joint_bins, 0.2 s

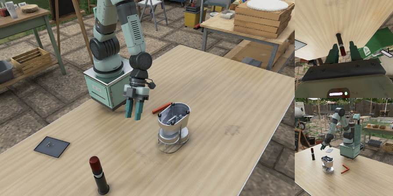R joints 7 20 -6 137 93 -26 -28, 363 -215 244, 22 -53 -82, 97 16 16, 36. Camera 862 -647 848, -54 57 -62, 75 66 -5

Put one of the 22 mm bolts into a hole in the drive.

151 122 114 136 109 157 121 98
